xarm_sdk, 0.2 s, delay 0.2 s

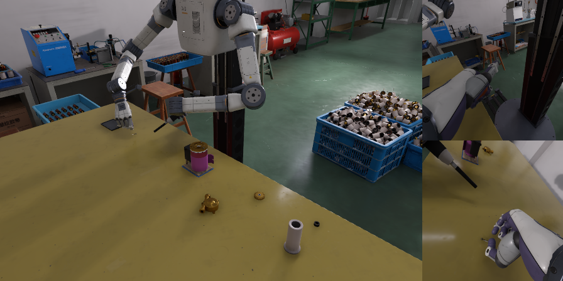R 440 -135 35, -13 7 -99, 48 88 0, 2, tips 18 34 106, 18 60 108, 6 44 74, -10 40 66, -21 39 59. L 218 53 84, -54 -3 -84, 26 94 -20, 0, tips 66 -95 80, 22 -47 81, 5 -44 80, -12 -38 75, -29 -43 74. Base. Camera 1034 1086 712, -59 -63 -50, -73 69 -2
right.set_servo_cartesian([439.6, -134.8, 34.6, -179.9, -8.2, 151.0])
right.set_gripper_position(21)
right.move_thumb(17.6, 34.5, 105.8)
right.move_index(18.1, 60.0, 107.6)
right.move_middle(6.1, 43.8, 74.1)
right.move_ring(-9.6, 40.1, 66.0)
right.move_little(-21.4, 39.1, 59.5)
left.set_servo_cartesian([218.5, 52.7, 83.5, -166.4, -30.1, 157.5])
left.set_gripper_position(0)
left.move_thumb(66.3, -94.5, 79.8)
left.move_index(22.2, -47.0, 81.3)
left.move_middle(4.7, -44.1, 79.6)
left.move_ring(-11.5, -37.6, 74.8)
left.move_little(-28.5, -42.6, 74.3)
base.move(0.0, 0.0, 0.0)

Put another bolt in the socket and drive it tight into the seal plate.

right.set_servo_cartesian([439.4, -132.7, 35.9, -181.3, -0.4, 147.9])
right.set_gripper_position(24)
right.move_thumb(17.6, 34.3, 106.0)
right.move_index(18.6, 59.7, 107.4)
right.move_middle(6.0, 44.0, 74.2)
right.move_ring(-9.6, 40.0, 65.3)
right.move_little(-21.1, 39.2, 59.3)
left.set_servo_cartesian([217.6, 72.8, 63.6, -166.6, -30.0, 157.4])
left.move_thumb(64.1, -95.1, 80.3)
left.move_index(21.6, -47.3, 76.7)
left.move_middle(4.7, -44.8, 75.6)
left.move_ring(-11.5, -38.5, 70.6)
left.move_little(-28.6, -42.8, 73.7)
base.move(0.0, 0.1, 0.0)
